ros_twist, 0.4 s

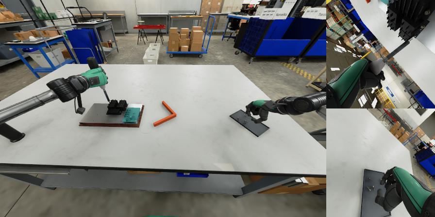R 567 -415 28, 1 0 -100, 100 5 1, 5, tips 17 32 107, 18 61 108, 6 43 74, -10 40 66, -22 39 59. L 705 348 178, 85 51 -13, -49 86 16, 0, tips 16 -62 116, 22 -47 118, 4 -31 116, -10 -37 73, -23 -36 71. Base. Head 2 29. Camera 200 3 434, 73 2 -69, 3 -100 -1

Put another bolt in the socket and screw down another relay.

right_twist: {linear: {x: 0.000, y: 0.000, z: 0.000}, angular: {x: 0.00, y: 0.00, z: 0.00}}
right_gripper: {position: 0.005}
right_thumb: {thumb_x: 0.000, thumb_y: 0.000, thumb_z: 0.000}
right_index: {index_x: 0.000, index_y: 0.000, index_z: 0.000}
right_middle: {middle_x: 0.000, middle_y: 0.000, middle_z: 0.000}
right_ring: {ring_x: 0.000, ring_y: 0.000, ring_z: 0.000}
right_little: {little_x: 0.000, little_y: 0.000, little_z: 0.000}
left_twist: {linear: {x: 0.000, y: -0.004, z: -0.023}, angular: {x: 0.00, y: 0.00, z: 0.00}}
left_gripper: {position: 0.001}
left_thumb: {thumb_x: 0.000, thumb_y: 0.000, thumb_z: 0.000}
left_index: {index_x: 0.000, index_y: 0.000, index_z: 0.000}
left_middle: {middle_x: 0.000, middle_y: 0.000, middle_z: 0.000}
left_ring: {ring_x: 0.000, ring_y: 0.000, ring_z: 0.000}
left_little: {little_x: 0.000, little_y: 0.000, little_z: 0.000}
cmd_vel: {linear: {x: 0.000, y: 0.000}, angular: {z: 0.000}}
head: {pan: 0.00, tilt: 0.00}
